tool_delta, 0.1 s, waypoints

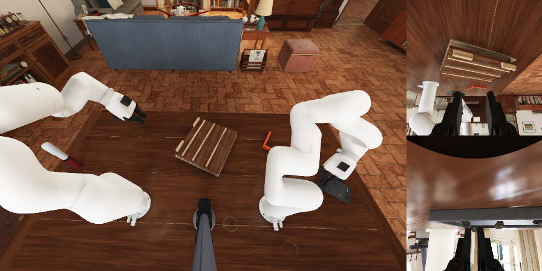R 640 765 265, -54 64 -55, 72 0 -70, 7. L -312 549 510, 64 77 -2, 3 0 100, 30. Camera 799, 0 81 59, 100 0 0

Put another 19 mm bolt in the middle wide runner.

R484488485501501500501 L500500500500500500501
